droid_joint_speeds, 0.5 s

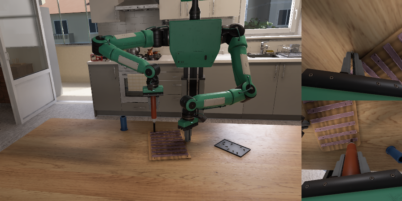R joints 87 51 -112 120 -104 71 60, 460 -227 172, -1 0 -100, 21 -98 0, 29. L joints 39 8 -66 81 -142 92 109, 519 -33 12, 0 0 -100, 74 -67 0, 6. Torso joints 733. Base. Camera 1617 -32 606, -93 -17 -32, -17 99 -4

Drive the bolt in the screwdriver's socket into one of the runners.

[0.00, 0.00, 0.00, 0.00, 0.00, 0.00, 0.00, 1.00, 0.00, 0.00, 0.00, 0.00, 0.00, 0.00, 0.00, 0.93, 0.000, 0.000, 0.000, 0.000]
